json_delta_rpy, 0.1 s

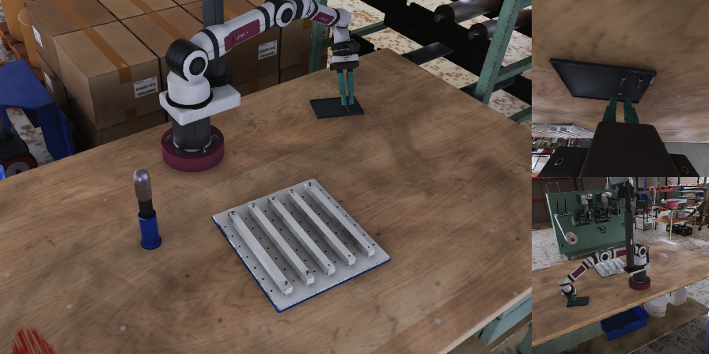R 62 504 29, 55 -22 -81, 36 93 0, 12. Camera 1101 -553 968, -61 45 -65, 57 82 3

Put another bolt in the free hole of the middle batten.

{"arm": {"position": {"x": 0.5, "y": -0.9, "z": -3.0}}}
